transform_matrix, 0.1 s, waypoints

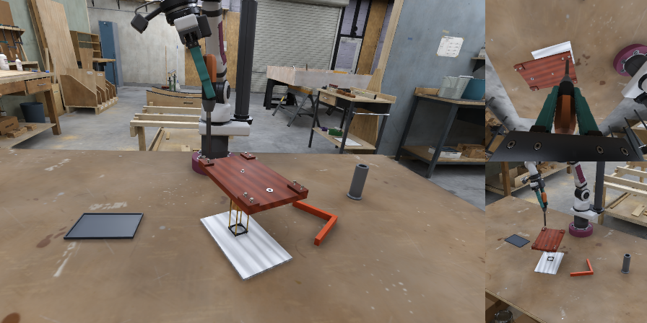R 353 -37 335, -1 36 -93, -100 -4 0, 29. Camera 910 -54 407, -91 16 -38, 15 99 7
matrix: 0.038 -0.999 -0.014 0.353 -0.934 -0.040 0.356 -0.037 -0.356 -0.001 -0.934 0.335; gripper: 0.029

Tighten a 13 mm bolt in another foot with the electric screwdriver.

matrix: 0.047 -0.999 -0.023 0.353 -0.935 -0.052 0.351 -0.037 -0.351 0.005 -0.936 0.336; gripper: 0.000
